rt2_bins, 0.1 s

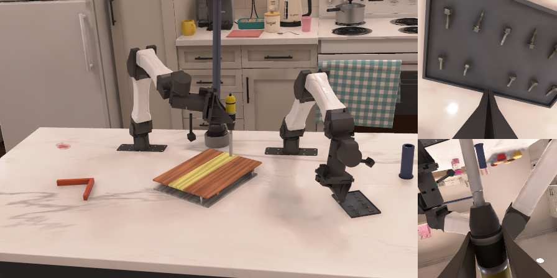R 346 115 996, -20 96 -20, -98 -20 0, 32. L 467 482 784, 11 -14 -98, 88 48 3, 1. Camera 2036 417 1634, -90 -20 -38, -19 98 -6

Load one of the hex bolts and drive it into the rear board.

0 134 125 131 128 127 122 162 137 113 130 119 119 131 254
